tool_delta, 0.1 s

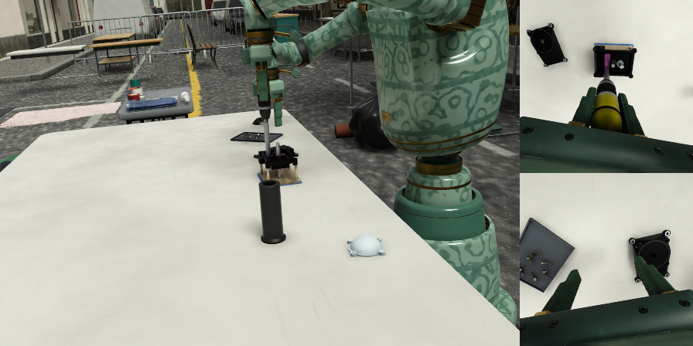R 8 340 1570, 0 100 0, 43 0 -90, 81. L -7 215 1290, -1 100 0, -3 0 -100, 31. Base. Camera 428, -2 31 95, 100 8 0

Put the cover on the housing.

R492527502 L500499497500500500490 B500500500
